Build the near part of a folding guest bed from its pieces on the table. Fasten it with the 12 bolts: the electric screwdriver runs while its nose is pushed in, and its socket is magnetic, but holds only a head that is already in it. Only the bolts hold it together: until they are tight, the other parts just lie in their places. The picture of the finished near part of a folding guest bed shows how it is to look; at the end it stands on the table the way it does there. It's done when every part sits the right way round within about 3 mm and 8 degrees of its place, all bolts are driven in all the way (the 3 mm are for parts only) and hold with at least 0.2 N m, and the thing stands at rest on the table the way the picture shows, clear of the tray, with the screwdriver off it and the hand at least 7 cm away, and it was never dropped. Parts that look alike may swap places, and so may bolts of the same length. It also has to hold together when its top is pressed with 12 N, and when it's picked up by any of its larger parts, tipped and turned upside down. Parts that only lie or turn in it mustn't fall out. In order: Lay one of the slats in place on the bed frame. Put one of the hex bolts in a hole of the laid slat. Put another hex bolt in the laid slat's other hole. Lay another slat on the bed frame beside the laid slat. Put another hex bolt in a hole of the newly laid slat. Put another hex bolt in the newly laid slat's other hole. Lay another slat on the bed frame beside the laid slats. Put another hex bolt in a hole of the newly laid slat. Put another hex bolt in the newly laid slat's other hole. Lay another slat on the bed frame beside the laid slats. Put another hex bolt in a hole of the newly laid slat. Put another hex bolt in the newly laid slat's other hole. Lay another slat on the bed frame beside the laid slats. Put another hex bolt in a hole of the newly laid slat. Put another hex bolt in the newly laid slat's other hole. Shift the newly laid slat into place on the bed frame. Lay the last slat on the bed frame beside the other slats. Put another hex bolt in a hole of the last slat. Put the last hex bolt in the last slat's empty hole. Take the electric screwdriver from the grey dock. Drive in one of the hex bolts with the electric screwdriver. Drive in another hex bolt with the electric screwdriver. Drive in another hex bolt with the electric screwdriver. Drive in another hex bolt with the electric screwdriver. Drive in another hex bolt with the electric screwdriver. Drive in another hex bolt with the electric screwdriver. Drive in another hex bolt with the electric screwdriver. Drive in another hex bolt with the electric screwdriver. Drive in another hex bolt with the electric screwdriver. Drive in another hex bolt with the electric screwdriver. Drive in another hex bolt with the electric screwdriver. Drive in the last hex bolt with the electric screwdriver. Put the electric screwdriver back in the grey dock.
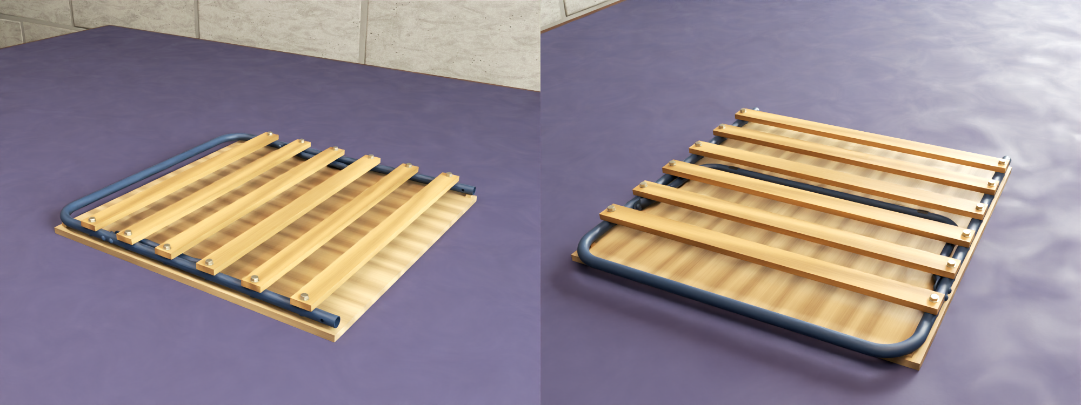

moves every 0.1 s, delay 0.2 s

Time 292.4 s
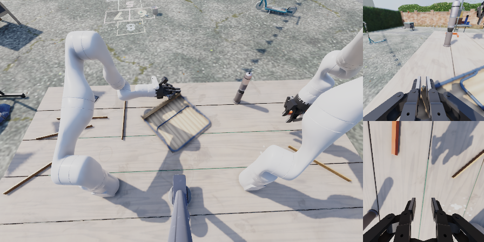C558 R636673357501600502508502400032e600535320 L494691420588534532533501406010e417586377

R545515474500525499500 L456489500496498511500
R545516475500525499500 L450491500496497512500
R543519476500524500500 L447494500495496512500
R541521477500523500500 L446496500494495512500
R536522480500520499500 L447496500494495512500e499475479
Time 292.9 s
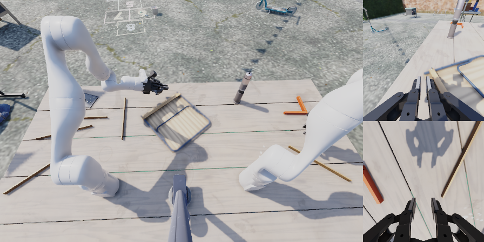C558 R660682345501600501463502407032e615541326 L471686420579552533538501408010e412569366

R529521485500516499500 L447496501494494513500
R520519490500511500500 L447496501494493513500
R511515495 L447497502494492512500
R504511498500502499500 L445499501493491512500
R501505499500501499500 L444499501492491512500
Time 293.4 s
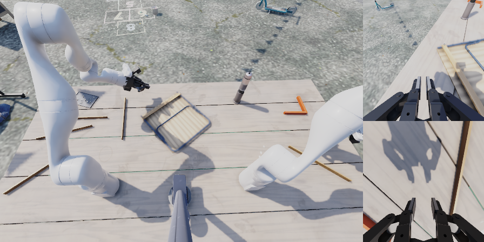C558 R673692338501600501441501419032e629549329 L442683420561570536549501413010e411558356

L445499500492490511500
L447501501492488511500
L449502501491488511500
L449502501491487510500
L447503500490486510500
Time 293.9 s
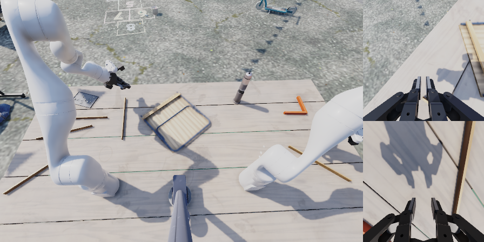C558 R674693337502600501440502420032e630549329 L414683420539585534565500424010e413554352

L448503499490485510500
L447503499490485509500
L446504500489484508500
L444506500488483508500
L446505500488482507500
